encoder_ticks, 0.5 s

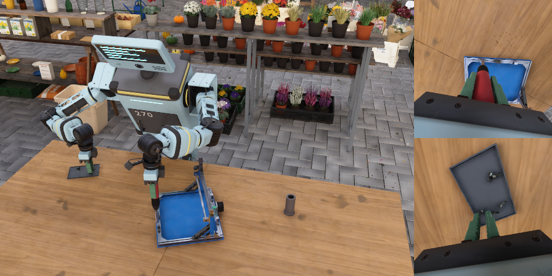R joints 77 53 -59 130 -113 101 143, 384 -233 33, -1 -1 -100, -97 -25 1, 14. L joints 119 26 -72 62 80 -103 139, 652 229 203, 3 -1 -100, -97 -26 -3, 31. Torso joints 364. Base. Camera 1747 778 1190, -81 -25 -53, -28 96 -2
2925,2650,1373,3524,762,3201,3677,14,3401,2346,1230,2748,2963,872,3628,31,364,0,0,2048

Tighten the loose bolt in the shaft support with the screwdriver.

2925,2650,1373,3524,762,3201,3678,14,3389,2366,1232,2809,2958,874,3666,0,364,0,0,2048
